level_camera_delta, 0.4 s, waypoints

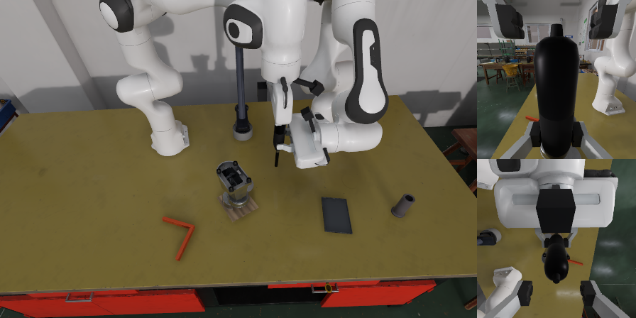R 84 423 547, 0 100 -1, 2 -1 -100, 56. L 99 527 547, -100 -1 -2, -2 0 100, 32. Camera 884, -3 74 67, 100 4 0

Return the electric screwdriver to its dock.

R442471499500500500514 L563507499500516500468
